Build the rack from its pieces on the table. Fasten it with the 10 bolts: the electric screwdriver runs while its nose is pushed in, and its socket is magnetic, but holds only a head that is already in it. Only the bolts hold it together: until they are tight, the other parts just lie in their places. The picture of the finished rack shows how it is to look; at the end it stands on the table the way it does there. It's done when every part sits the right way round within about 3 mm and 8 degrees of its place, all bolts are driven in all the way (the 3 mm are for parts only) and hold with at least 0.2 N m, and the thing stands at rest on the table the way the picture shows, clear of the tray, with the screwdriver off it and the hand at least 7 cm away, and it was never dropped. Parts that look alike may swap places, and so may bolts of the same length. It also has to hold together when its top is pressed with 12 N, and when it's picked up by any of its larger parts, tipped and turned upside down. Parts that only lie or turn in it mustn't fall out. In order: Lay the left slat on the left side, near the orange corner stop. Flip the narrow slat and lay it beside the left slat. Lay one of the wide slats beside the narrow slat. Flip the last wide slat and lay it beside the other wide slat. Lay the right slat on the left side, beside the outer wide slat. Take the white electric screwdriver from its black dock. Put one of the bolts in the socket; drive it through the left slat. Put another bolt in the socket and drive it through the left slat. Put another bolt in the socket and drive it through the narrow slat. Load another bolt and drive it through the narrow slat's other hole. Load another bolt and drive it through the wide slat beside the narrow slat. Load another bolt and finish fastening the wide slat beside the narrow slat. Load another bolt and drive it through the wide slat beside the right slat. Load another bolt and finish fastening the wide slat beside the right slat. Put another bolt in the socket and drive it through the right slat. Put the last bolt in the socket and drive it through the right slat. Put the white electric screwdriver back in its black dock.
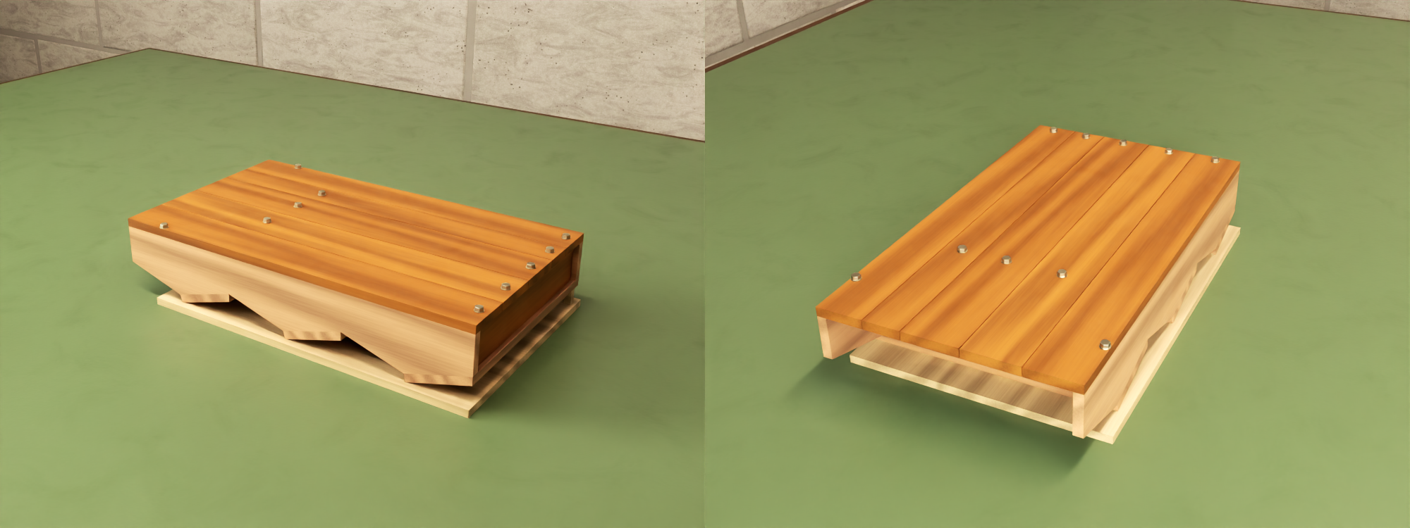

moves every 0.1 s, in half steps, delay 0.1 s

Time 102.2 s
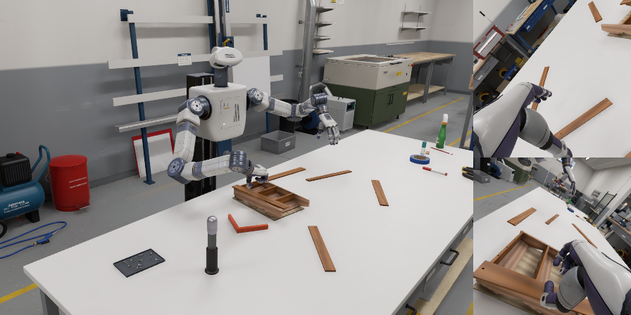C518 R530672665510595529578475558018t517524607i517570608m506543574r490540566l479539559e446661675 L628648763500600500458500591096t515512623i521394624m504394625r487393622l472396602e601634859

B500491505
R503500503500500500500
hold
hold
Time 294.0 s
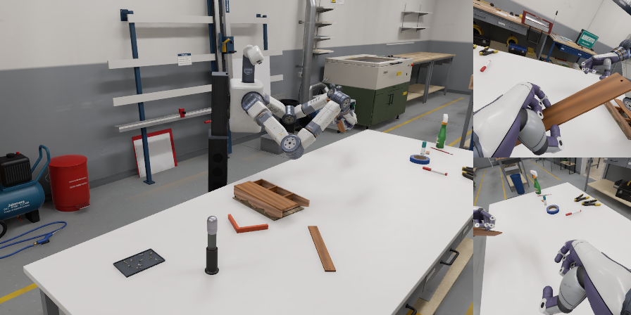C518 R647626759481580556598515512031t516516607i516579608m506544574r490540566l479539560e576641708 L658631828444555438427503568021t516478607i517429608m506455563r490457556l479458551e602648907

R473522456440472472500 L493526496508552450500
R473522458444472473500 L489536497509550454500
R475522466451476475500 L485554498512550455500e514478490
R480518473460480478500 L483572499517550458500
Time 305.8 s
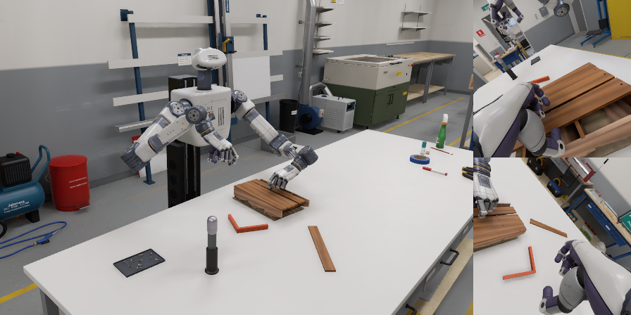C518 R492634623500600500592500460031t516516607i516579608m506544574r490540566l479539560e404634643 L552682675467594500575527560028t516483607i516423608m506456571r490460564l478460557e569656764

L492504494m500500501
L495502497l501500501
L498500501m500500501r500500501
L501496502
L503488503
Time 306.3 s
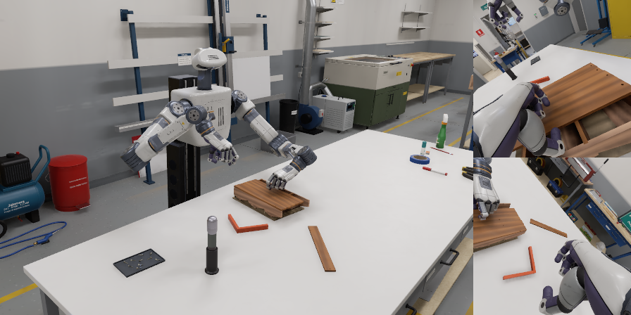C518 R492634623500600500592500460031t516516607i516579608m506544574r490540566l479539560e404634643 L551682674467594500575527560027t516482607i516424607m506456573r490460565l479461559e568656763

L503476503
L500458500
L498450499m500500501
L497450497l500500501
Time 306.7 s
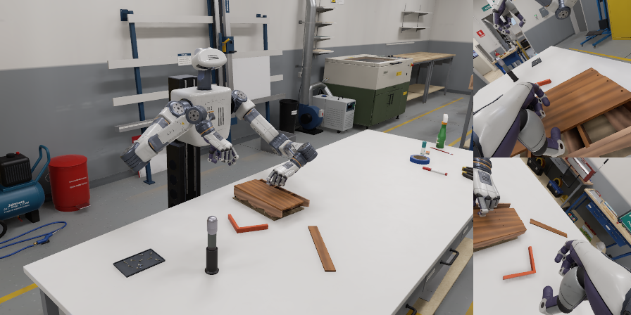C518 R492634623500600500592500460031t516516607i516579608m506544574r490540566l479539560e404634643 L551677674466594500575527560027t516482607i516424607m506456573r490460565l479461559e569655763

L497462497
L497478497r500500501
hold
hold
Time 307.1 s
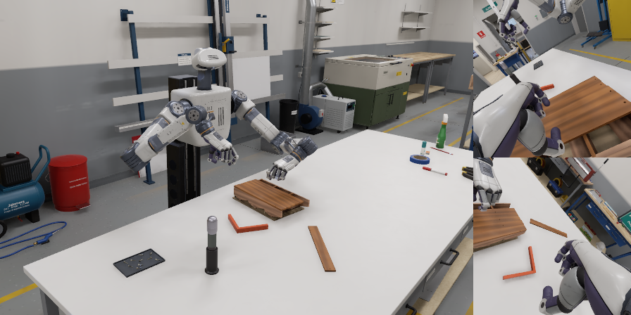C518 R492634623500600500592500460031t516516607i516579608m506544574r490540566l479539560e404634643 L550670674466594500575527560027t516482607i516424607m506456574r490460566l479461560e571653762

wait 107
L506500505500498500500t500502500i500497500
L514500513500492500500
L526498526502480499500
L541498542501468498500
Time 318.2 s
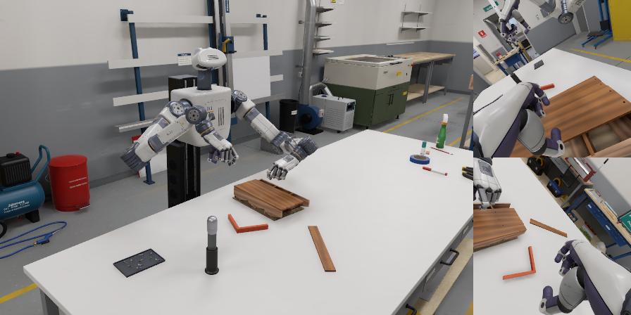C518 R492634623500600500592500460031t516516607i516579608m506544574r490540566l479539560e404634643 L552670675467594499573527562030t516484607i516422607m506456574r490460566l479461560e572654765

L559498558501458498500e530520597
L575500570501448498500
L585500577504442499500
L587500579504440499500
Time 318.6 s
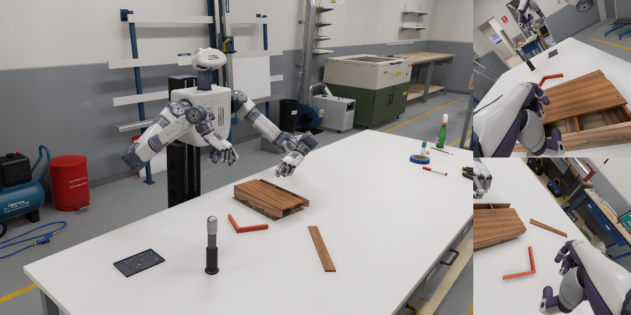C518 R492634623500600500592500460031t516516607i516579608m506544574r490540566l479539560e404634643 L562670684469595492556525579030t516484607i516421607m506456574r490460566l479461560e576657780

L585502577504440499500
L585502577504440499500
L584502575504440499500
L587500577506440498500
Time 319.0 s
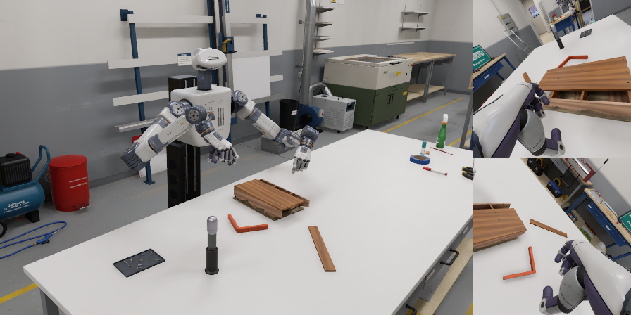C518 R492634623500600500592500460031t516516607i516579608m506544574r490540566l479539560e404634643 L579670699475595483519522596030t516484607i516421607m506456574r490460566l479461560e578658804

L585502577506442498500
L587502579506440498500
L583502578504440501500
L583500578504440501500
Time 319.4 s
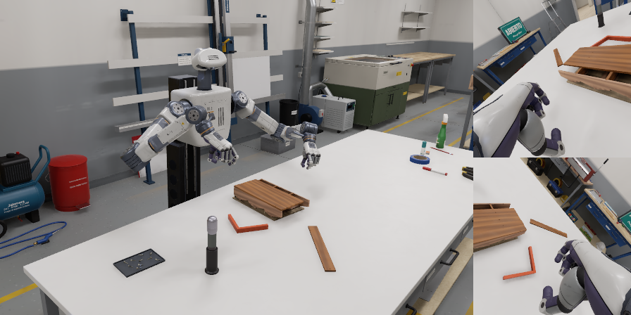C518 R492634623500600500592500460031t516516607i516579608m506544574r490540566l479539560e404634643 L596670714484596478480519596030t516484607i516421607m506456574r490460566l479461560e577655822

L581500577504442501500
L580500575504442501500
L583502576504440501500
L585502577505438503500
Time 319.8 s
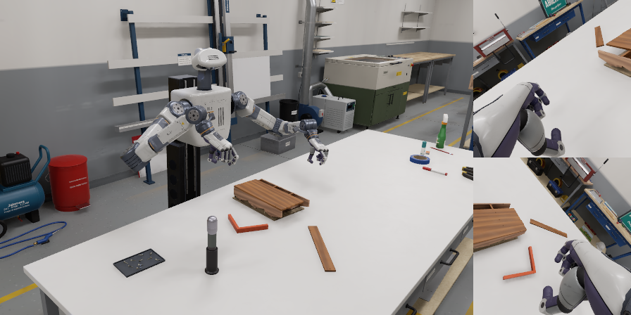C518 R492634623500600500592500460031t516516607i516579608m506544574r490540566l479539560e404634643 L613670729493597475444516581030t516484607i516421607m506456574r490460566l479461560e574650835

L585502577505440503500e487496520
L584502575505440503500
L584502575505440503500
L585502577503438503500
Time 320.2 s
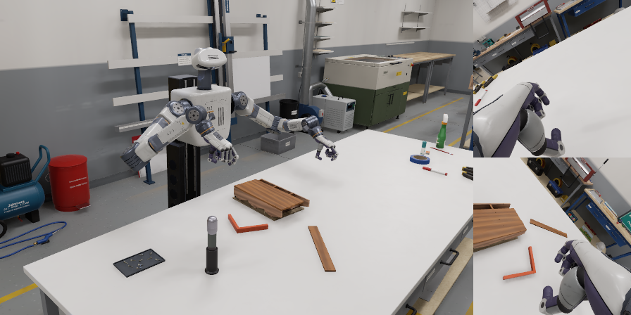C518 R492634623500600500592500460031t516516607i516579608m506544574r490540566l479539560e404633643 L630671745501597476416513552030t516484607i516421607m506456574r490460566l479461560e572649840

L584502575503440503500
L584500573503440503500
L586500573503438503500
L586502573501440504500
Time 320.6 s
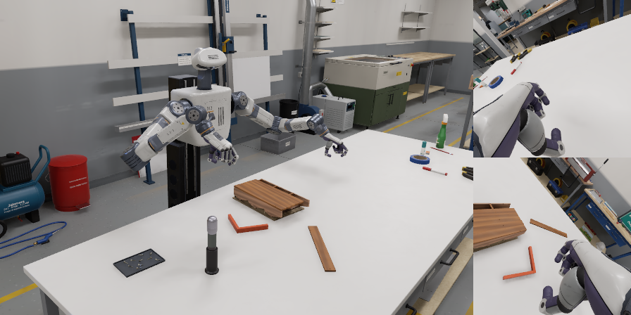C518 R492634623500600500592500460031t516516607i516579608m506544574r490540566l479539560e404633643 L646671760507598480402510514030t516484607i516421607m506456574r490460566l479461560e572649839

L588504572502440506500
L586502573502440506500
L584500573501438504500
L583504572501440504500
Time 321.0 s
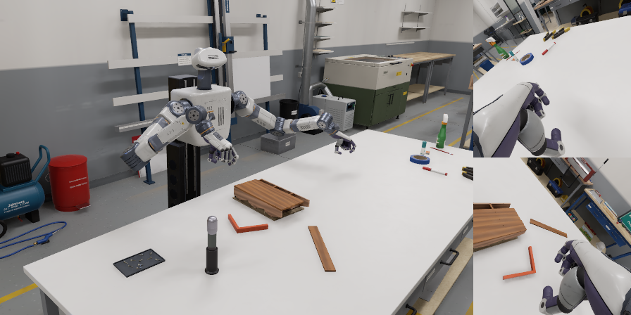C518 R492634623500600500592500460031t516516607i516579608m506544574r490540566l479539560e404633643 L664671775511598484404507474030t516484607i516421607m506456574r490460566l479461560e576649832

L580504568499442504500
L574504562499448504500
L560502549501458502500
L543502533501470502500
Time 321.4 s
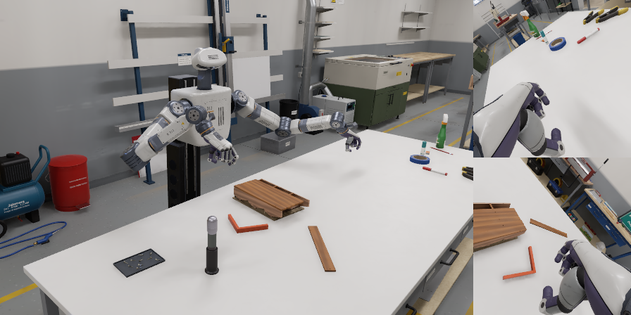C518 R492634623500600500592500460031t516516607i516579608m506544574r490540566l479539560e404633643 L679671789514598488421504439030t516484607i516421607m506456574r490460566l479461560e582646821

L525500520500482500500
hold
L502500501
hold
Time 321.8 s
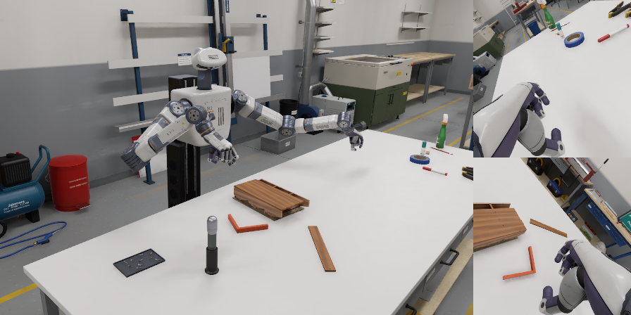C518 R492634623500600500592500460031t516516607i516579608m506544574r490540566l479539560e404633643 L685671794515598490431503428030t516484607i516421607m506456574r490460566l479461560e586643815

hold
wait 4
B500498497
B500494489
B500487477
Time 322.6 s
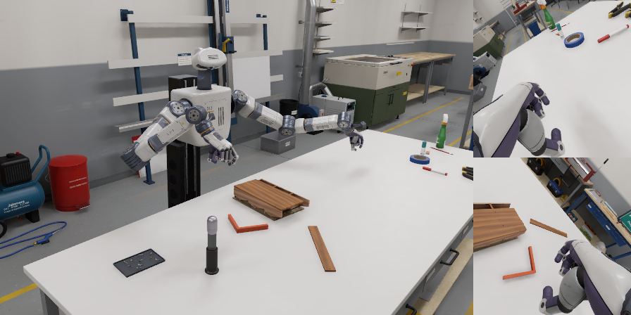C518 R492634623500600500592500460031t516516607i516579608m506544574r490540566l479539560e403633643 L685671794515598490430503428030t516484607i516421607m506456574r490460566l479461560e586643815

B500479465
B500472454
B501467445
B503462437
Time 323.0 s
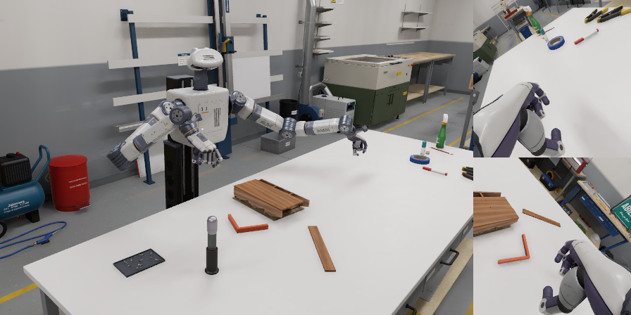C518 R473634615500600500588500452031t516516607i516579608m506544574r490540566l479539560e386633643 L681672767514598488424503435030t516484607i516421607m506456574r490460566l479461560e584643797

B506457430
B508454424
B511452421
B514451417
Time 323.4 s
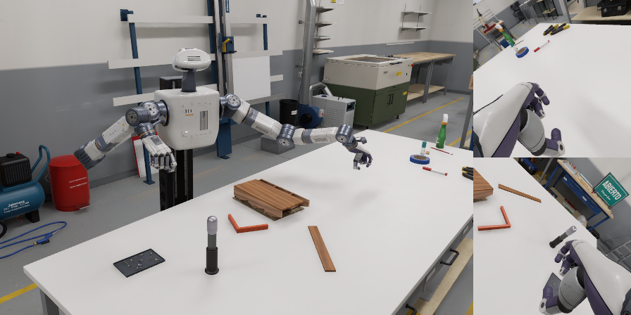C518 R431634602500600500576500435031t516516607i516579608m506544574r490540566l479539560e352633647 L665671710511598486413503451030t516484607i516421607m506456574r490460566l479461560e575643758

B517452418
L500500500500500500500 B520454419
B521458423
B522462427
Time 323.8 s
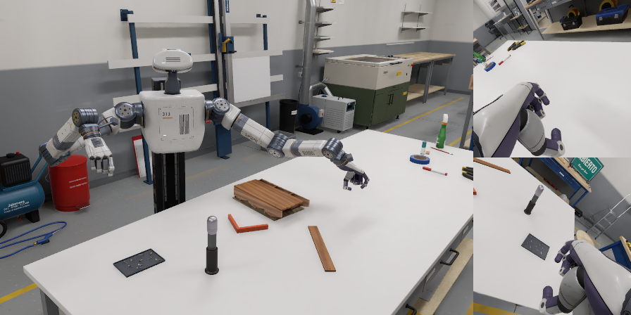C518 R380634593500600500559500419031t516516607i516579608m506544574r490540566l479539560e315633655 L634671643508598484404504473030t516484607i516421607m506456574r490460566l479461560e558643711

B521467435
B520472443
B518478452
L502502501 B514484463
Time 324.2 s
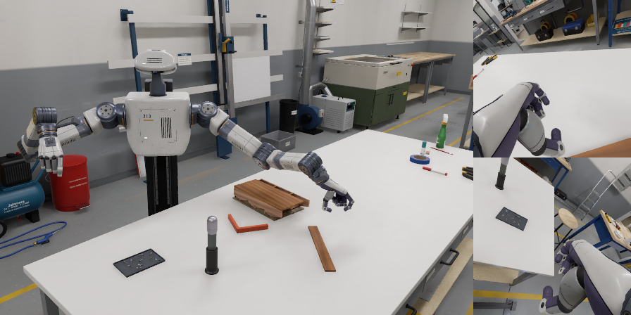C518 R341634593500600500542500409031t516516607i516579608m506544574r490540566l479539560e289633667 L600671593505598483400504492030t516484607i516421607m506456574r490460566l479461560e539643674

B510489473
B505495486
hold
hold
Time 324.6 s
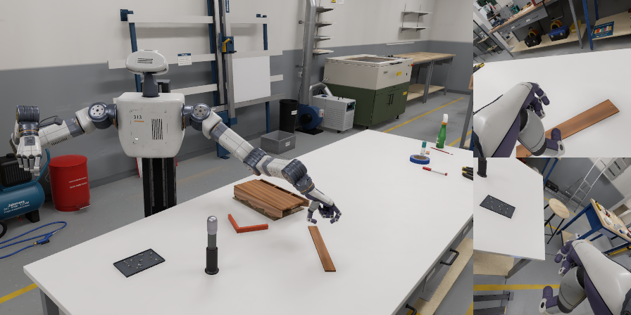C518 R326634595500600500535500406031t516516607i516579608m506544574r490540566l479539560e280633672 L583671573504598483400504501030t516484607i516421607m506456574r490460566l479461560e530643659

hold
hold
hold
hold
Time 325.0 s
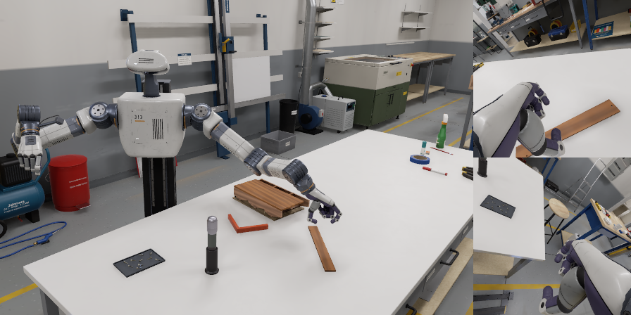C518 R327634595500600500535500406031t516516607i516579608m506544574r490540566l479539560e280633672 L584671574503598482400503500030t516484607i516421607m506456574r490460566l479461560e530643660

hold
hold
hold
hold
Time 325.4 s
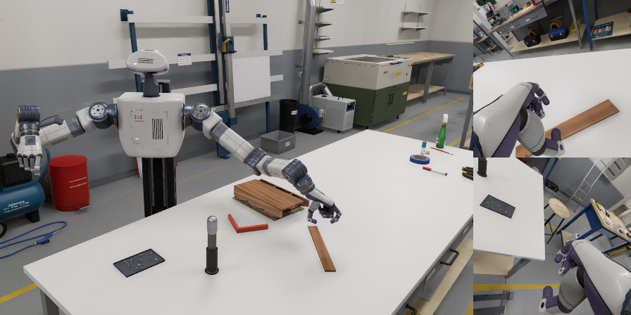C518 R327634595500600500535500406031t516516607i516579608m506544574r490540566l479539560e280633672 L584671574503598482400503501030t516484607i516421607m506456574r490460566l479461560e530643660

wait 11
L501506502
L501516504
L502534506
L505554509
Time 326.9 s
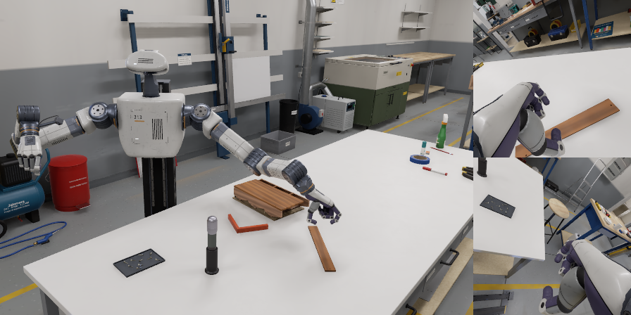C518 R327634595500600500535500406031t516516607i516579608m506544574r490540566l479539560e280633672 L584673574503598482400504501030t516484607i516421607m506456574r490460566l479461560e530643660

L505570511
L507576510
L505574509
L502566508
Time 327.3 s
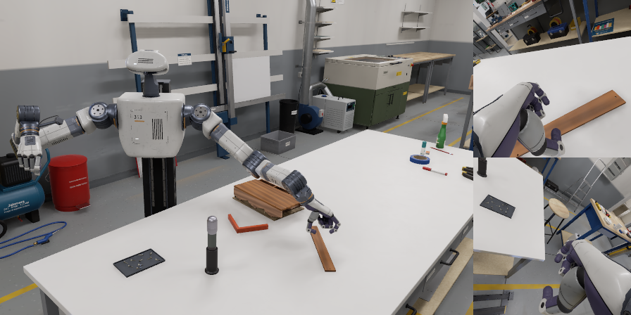C518 R327634595500600500535500406031t516516607i516579608m506544574r490540566l479539560e280633672 L585685576503598482400503501030t516484607i516421607m506456574r490460566l479461560e529647663

L501548504
L501530502
L500516500
hold
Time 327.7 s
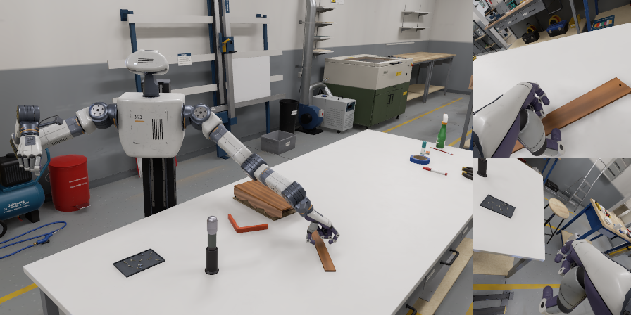C518 R327634595500600500535500406031t516516607i516579608m506544574r490540566l479539560e280633672 L586695577503598482400503501030t516484607i516421607m506456574r490460566l479461560e527650663

hold
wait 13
L500502500
L498506501
L498508501
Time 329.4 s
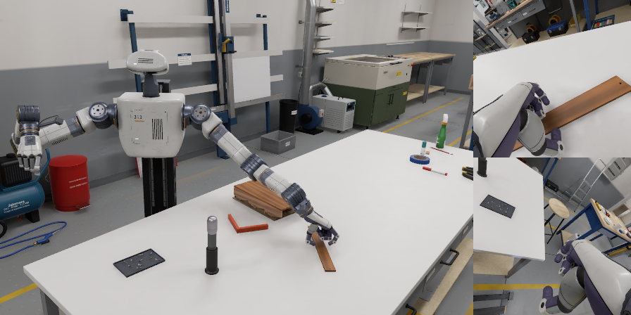C518 R327634595500600500535500406031t516516607i516579608m506544574r490540566l479539560e280633672 L585696577503598482400503500030t516484607i516421607m506456574r490460566l479461560e527651663

L498510501
L500510500502500499500
L500512500
L499510498
